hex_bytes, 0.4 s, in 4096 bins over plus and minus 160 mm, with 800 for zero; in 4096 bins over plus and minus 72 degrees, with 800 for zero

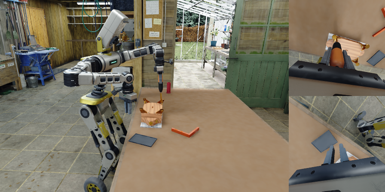R -95 475 1099, 0 100 1, -69 0 72, 17. L 122 380 1448, 7 100 2, -7 3 -100, 34. Base. Camera 646, 0 32 95, 100 0 0

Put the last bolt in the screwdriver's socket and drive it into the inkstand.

800800800800800800D94800800800800800800C8C800800800
